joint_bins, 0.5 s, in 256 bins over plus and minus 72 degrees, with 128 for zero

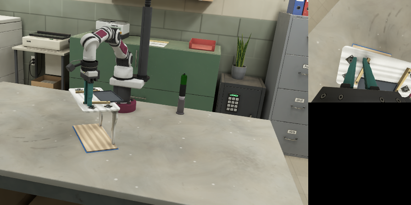R joints 0 53 42 -32 103 -167, 537 3 207, -1 -1 -100, -70 -71 1, 18. Camera 1778 473 669, -94 -15 -32, -19 98 9

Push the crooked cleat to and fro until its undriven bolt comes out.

128 128 128 128 128 128 89
